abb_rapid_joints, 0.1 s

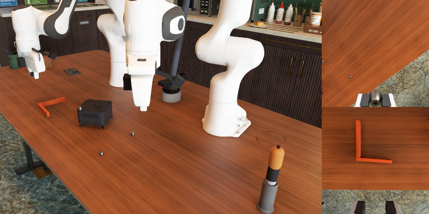R joints 20 7 -11 133 2 40 7, 572 -278 949, 0 0 -100, -1 100 0, 28. L joints -20 -10 13 139 3 51 -51, 521 418 1036, 0 0 -100, 67 74 0, 16. Camera 975 980 1368, -61 -66 -43, -74 67 1
T_ROB_R: MoveAbsJ [20.3,7.1,-11.2,133.2,2.1,39.5,7.2], vmax, fine, tool0;
T_ROB_R: g_MoveTo 28.1;
T_ROB_L: MoveAbsJ [-19.9,-10.4,12.5,139.0,2.5,51.1,-51.2], vmax, fine, tool0;
T_ROB_L: g_MoveTo 16.2;

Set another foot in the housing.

T_ROB_R: MoveAbsJ [20.3,7.1,-11.2,133.2,2.0,39.4,7.2], vmax, fine, tool0;
T_ROB_L: MoveAbsJ [-18.2,-10.8,16.8,139.7,4.3,51.0,-49.9], vmax, fine, tool0;
T_ROB_L: g_MoveTo 10.7;
